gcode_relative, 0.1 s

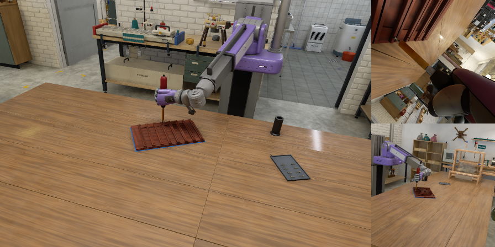R 571 -359 144, -78 -62 -8, 63 -75 -20, 0, tips 36 64 103, 20 32 73, 5 29 74, -8 26 68, -20 28 66. Base. Camera 1623 38 663, -83 -20 -52, -27 96 5

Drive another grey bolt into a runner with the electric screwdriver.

G4 P0
